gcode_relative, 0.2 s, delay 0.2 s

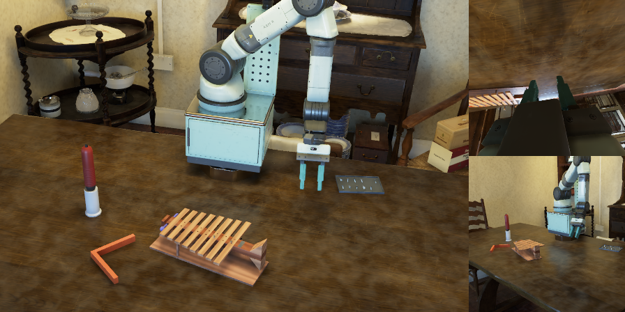R 227 294 119, 53 7 -84, -7 100 4, 40. Camera 1684 339 1072, -84 -16 -51, -21 98 4

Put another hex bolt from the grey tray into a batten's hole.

G91 G1 X-37.4 Y31.0 Z-8.2 A-1.6 B6.5 C3.1 S44.8
